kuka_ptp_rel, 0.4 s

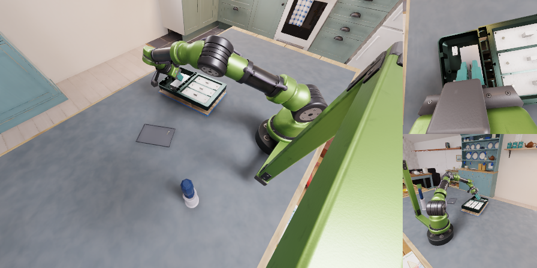R joints -38 63 -42 62 -24 78 74, 553 34 67, 9 -61 -79, -99 -15 0, 13. Camera 27 448 533, 36 -41 -84, -75 -67 0

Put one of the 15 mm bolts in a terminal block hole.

PTP_REL {A1 -6.74, A2 13.48, A3 -9.26, A4 -7.17, A5 -12.27, A6 10.10, A7 5.54}
